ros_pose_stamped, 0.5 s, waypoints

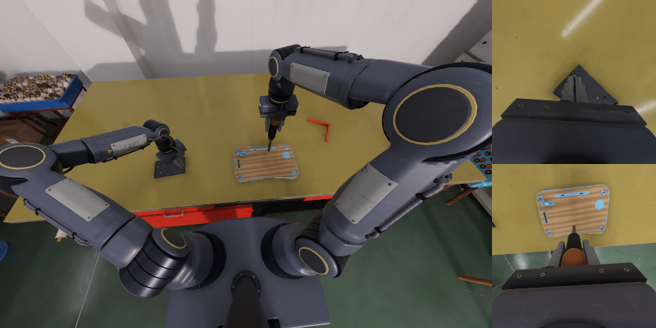R 443 -140 277, 0 0 -100, 0 -100 0, 34. L 465 272 42, -5 -6 -100, -70 71 0, 2. Base. Camera 40 -5 718, 51 -5 -86, -9 -100 0
right_pose: {position: {x: 0.4434, y: -0.1396, z: 0.2774}, orientation: {x: -1.000, y: 0.000, z: -0.001, w: 0.000}}
right_gripper: {position: 0.0344}
left_pose: {position: {x: 0.4655, y: 0.2717, z: 0.0420}, orientation: {x: 0.380, y: -0.924, z: 0.016, w: 0.036}}
left_gripper: {position: 0.0024}
base: {forward: 0.0000, left: 0.0000, turn_left: 0.000}

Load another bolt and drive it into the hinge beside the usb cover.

right_pose: {position: {x: 0.4437, y: -0.1398, z: 0.2780}, orientation: {x: -1.000, y: 0.001, z: -0.001, w: 0.000}}
right_gripper: {position: 0.0241}
left_pose: {position: {x: 0.4500, y: 0.1262, z: 0.0656}, orientation: {x: 0.492, y: -0.816, z: 0.157, w: 0.260}}
left_gripper: {position: 0.0053}
base: {forward: 0.0000, left: 0.0001, turn_left: 0.000}
